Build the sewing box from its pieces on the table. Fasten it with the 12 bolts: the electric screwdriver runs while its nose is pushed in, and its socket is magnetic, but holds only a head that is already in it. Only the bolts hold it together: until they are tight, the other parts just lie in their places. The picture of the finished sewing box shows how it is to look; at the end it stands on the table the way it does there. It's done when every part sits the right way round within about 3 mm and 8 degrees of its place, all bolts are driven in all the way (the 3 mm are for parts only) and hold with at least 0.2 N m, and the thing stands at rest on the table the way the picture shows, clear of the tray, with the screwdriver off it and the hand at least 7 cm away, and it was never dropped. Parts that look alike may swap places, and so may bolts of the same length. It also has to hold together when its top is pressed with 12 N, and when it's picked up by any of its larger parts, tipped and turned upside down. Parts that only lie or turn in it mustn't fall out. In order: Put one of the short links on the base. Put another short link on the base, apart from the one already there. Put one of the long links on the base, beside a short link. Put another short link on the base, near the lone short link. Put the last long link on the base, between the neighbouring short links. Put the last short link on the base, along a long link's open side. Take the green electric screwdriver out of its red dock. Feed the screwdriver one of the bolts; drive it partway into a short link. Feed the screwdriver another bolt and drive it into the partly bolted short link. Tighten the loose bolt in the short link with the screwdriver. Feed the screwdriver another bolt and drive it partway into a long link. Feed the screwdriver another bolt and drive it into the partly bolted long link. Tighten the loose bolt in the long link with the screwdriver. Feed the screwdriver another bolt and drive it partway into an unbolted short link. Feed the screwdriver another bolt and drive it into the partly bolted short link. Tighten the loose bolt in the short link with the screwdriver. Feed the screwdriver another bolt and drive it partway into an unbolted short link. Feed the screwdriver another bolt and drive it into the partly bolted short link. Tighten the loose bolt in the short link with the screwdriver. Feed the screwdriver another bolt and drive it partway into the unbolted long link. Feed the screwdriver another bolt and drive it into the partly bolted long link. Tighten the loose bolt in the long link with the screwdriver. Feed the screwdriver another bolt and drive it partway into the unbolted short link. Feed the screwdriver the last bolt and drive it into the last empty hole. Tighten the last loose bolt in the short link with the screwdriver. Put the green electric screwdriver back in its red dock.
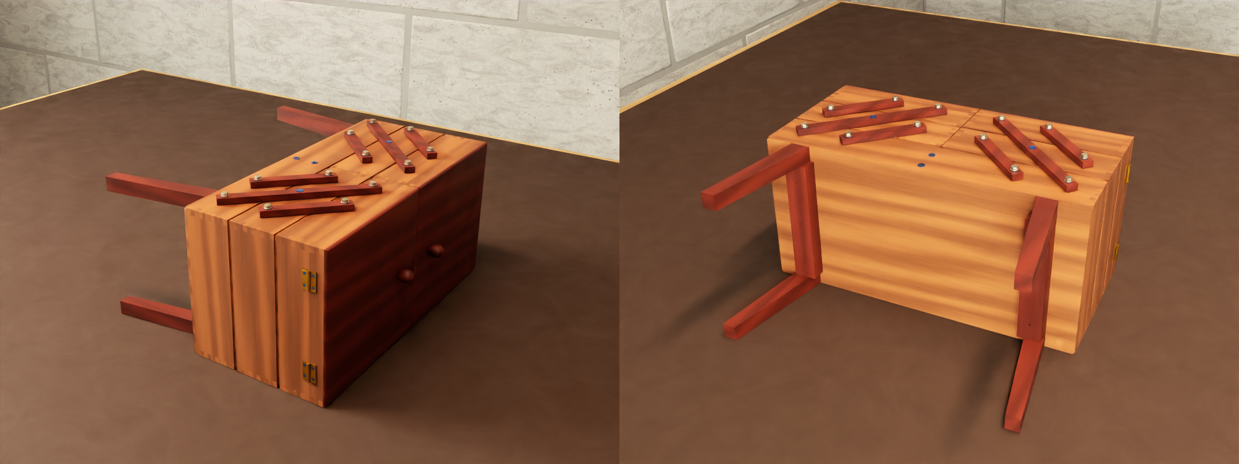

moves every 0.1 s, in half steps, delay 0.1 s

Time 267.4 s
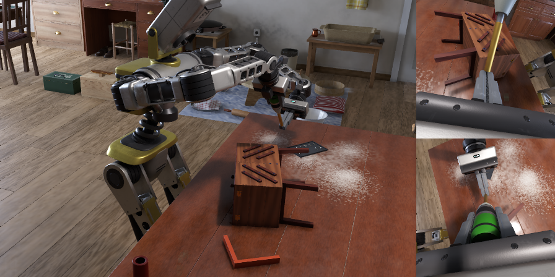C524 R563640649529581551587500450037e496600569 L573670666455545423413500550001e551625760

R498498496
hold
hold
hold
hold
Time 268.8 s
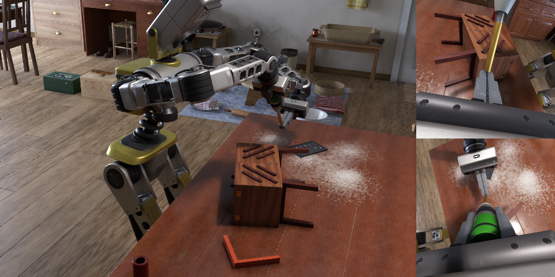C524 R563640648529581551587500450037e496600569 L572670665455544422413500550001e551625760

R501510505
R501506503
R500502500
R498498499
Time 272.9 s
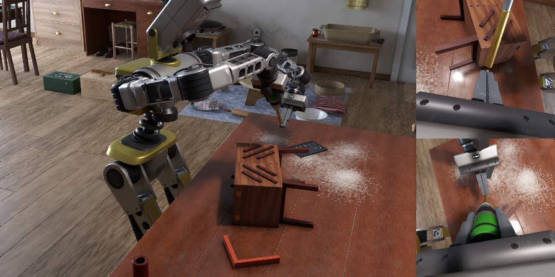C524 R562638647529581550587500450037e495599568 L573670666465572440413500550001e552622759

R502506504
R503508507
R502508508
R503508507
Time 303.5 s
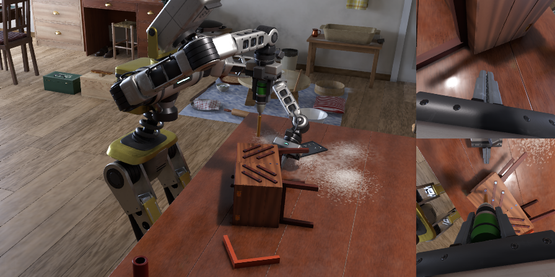C524 R549635640500600500586500450037e499582588 L568714659452571448426500567001e563637740

L502494508500496500500
L503492518500494500500
L503494534500490500500
L505496547500486500500
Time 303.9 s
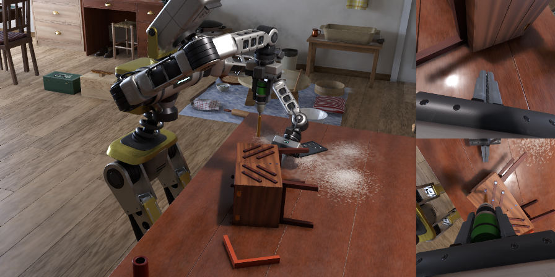C524 R549635640500600500586500450037e499582588 L569713663455571446423500564001e561635745

L505498554500482500500e474484547
L508498553500482500500
L508500549500486500500
L506502541499488502500
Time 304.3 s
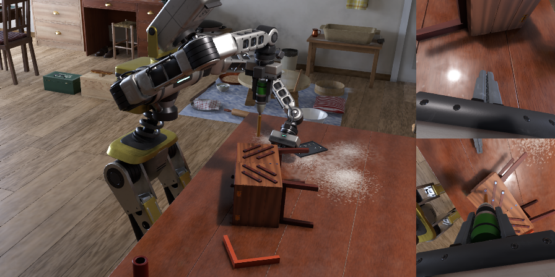C524 R549635640500600500586500450037e499582588 L570712674462571441416500554001e555632754

L504504528500492500500
L501506514500496500500
L500506504
L502506501
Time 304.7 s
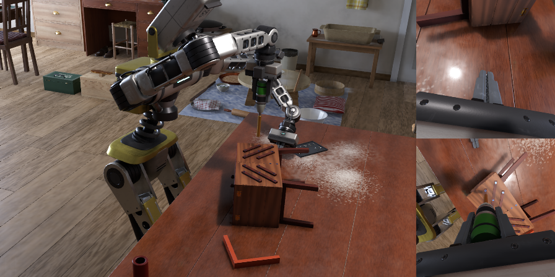C524 R549635640500600500586500450037e499582588 L570713678464571439414500550001e553632757

L501504498
L501500498500500500514
L500500500500500500512
L500500500
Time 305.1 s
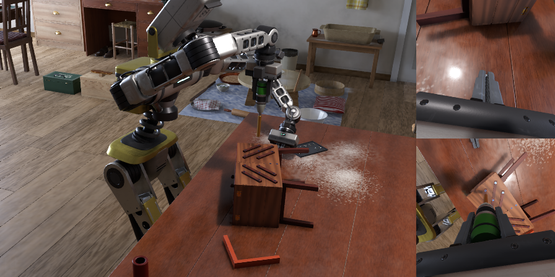C524 R549635640500600500586500450037e499582588 L571714678464570439414500550014e553632757

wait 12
L500498500
L500494500
L500490500501500498500
L499486502508500495500
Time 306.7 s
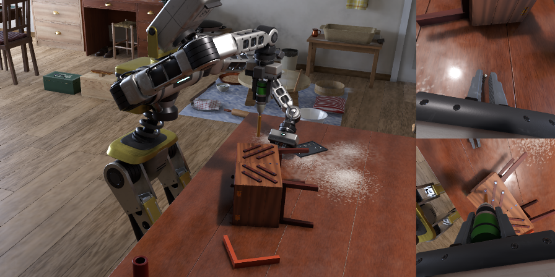C524 R549635640500600500586500450037e499582588 L571713678464571439414500550013e553632757

L501484503515500490500
L502488504525500485500
L503492502533500480500
L504494505538500479500
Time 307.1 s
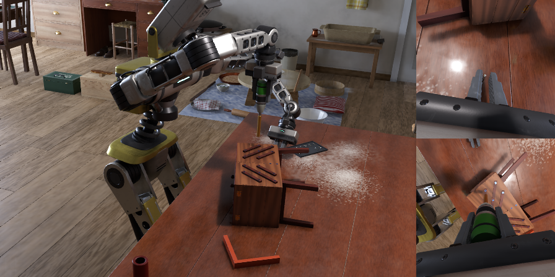C524 R549635640500600500586500450037e499582588 L571710679471581450414500550013e553628758

L504496505539500477500
L506494506540500475500e524478472
L506492506540500475500
L506492506538500476500
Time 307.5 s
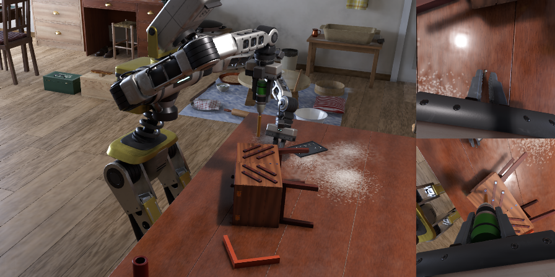C524 R549635640500600500586500450037e499582588 L572709680486596476414500551013e557624752

L504494505533500480500
L504496505525500485500
L502498504517500491500
hold
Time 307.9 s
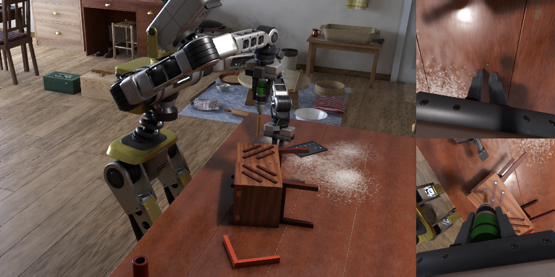C524 R549635640500600500586500450037e499582588 L573708681499600498414500551013e561622746

L500500500501500498500
hold
hold
hold
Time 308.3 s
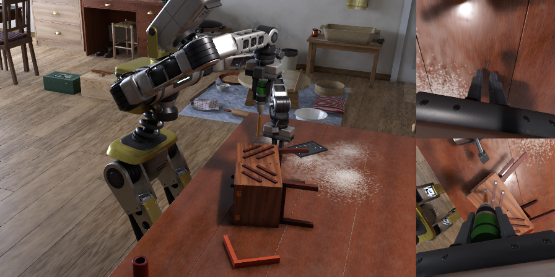C524 R549635640500600500586500450037e499582588 L573708681500600500414500551013e562622745

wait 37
L499500502500500500503
L499506502
L497514501500502500496
L498524499
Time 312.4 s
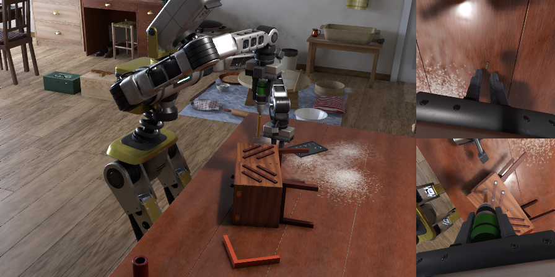C524 R549635640500600500586500450037e499582588 L572710681500600500414500551014e562623745

L498530499500502500500
L498526499
L500516500500502500500
L500510500
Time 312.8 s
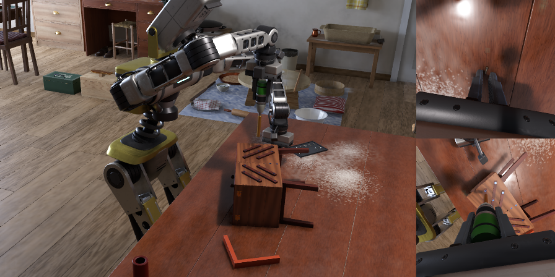C524 R549635640500600500586500450037e499582588 L572715681500600500415500552012e563625744

L500508500
hold
hold
L500500500500500500488
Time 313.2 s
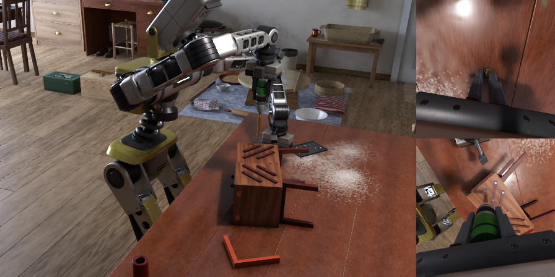C524 R549635640500600500586500450037e499582588 L572716681500600500415500553012e563625743

hold
hold
hold
hold
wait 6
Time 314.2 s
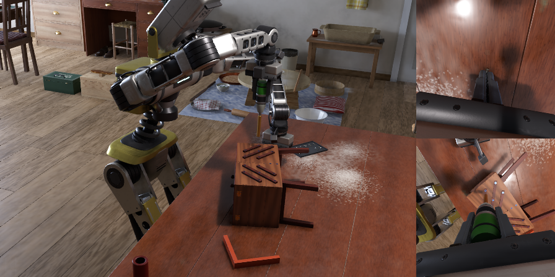C524 R549635640500600500586500450037e499582588 L572716681500600500415500553002e563625743

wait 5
L500498500
R503494502504500498500 L500492500
R508492502511500493500 L499476497497500501500
R513490501521500489500 L499456495491500507500
R518490501525500485500 L500440488483498513500
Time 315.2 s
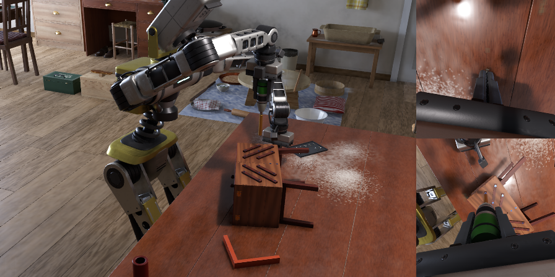C524 R550634641504600508587500450037e498583585 L572711680498600497415500553002e561624746

R519490504528500484500 L501430482472498520500
R519492507529500482500 L504424477462498524500e471486545
R519494507529500482500 L504416474454498526500
R519498507529500482500 L502412473453498528500
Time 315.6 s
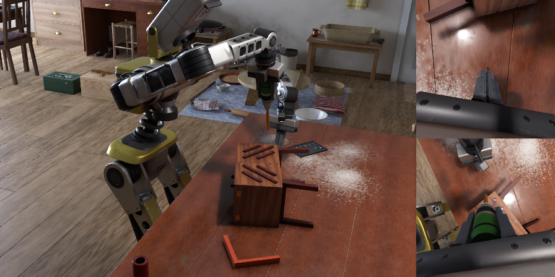C524 R555632642517594529587500450037e495587575 L573694676482594471414500551002e555621755

R521504508529500482500 L501410475452498530500
R523506509528500484500 L503412476455498529500
R520508510523500488500 L503424476460498525500
R514510511517500491500 L499442474467500520500
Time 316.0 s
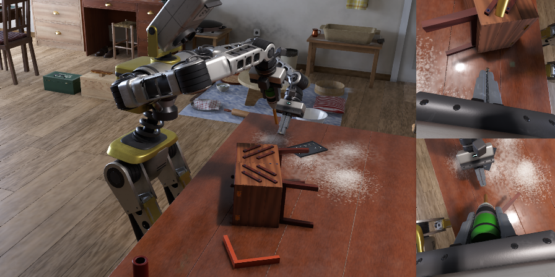C524 R559634644527584547587501450037e494595567 L573676670466574442413500550002e551622760

R510512511 L496464475478500513500
R506514510504500498500 L493484480490500506500
R504510509 L494494487496500502500
R502506504 L495498492
